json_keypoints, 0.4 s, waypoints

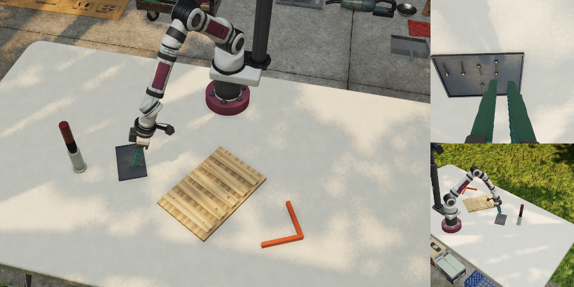R 397 -227 54, 15 -27 -95, 94 34 6, 14. Camera 1216 227 1241, -62 -14 -77, -23 97 1
{"arm": {"points": [378.8, -195.3, 167.7, 381.1, -233.0, 52.6, 413.0, -221.6, 54.4]}}

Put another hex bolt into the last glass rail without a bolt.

{"arm": {"points": [355.1, -218.0, 138.7, 364.8, -278.5, 34.1, 395.7, -264.2, 34.2]}}
